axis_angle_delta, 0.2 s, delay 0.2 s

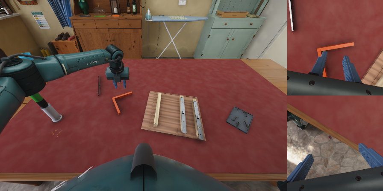R 171 -490 91, 2 -2 -100, 70 -72 3, 110. L 605 134 107, 16 4 -99, 6 -100 -3, 38. Base. Head 0 45. Camera 111 0 520, 71 0 -71, 0 -100 0

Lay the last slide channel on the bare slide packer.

right rotation: 0.81 -0.26 0.52 0.1
left position: 3.5 8.1 -0.7; rotation: -0.01 -0.64 0.77 6.6; gripper: 3.4
base: 0.0 0.0 0.0
head: 0.1 0.0
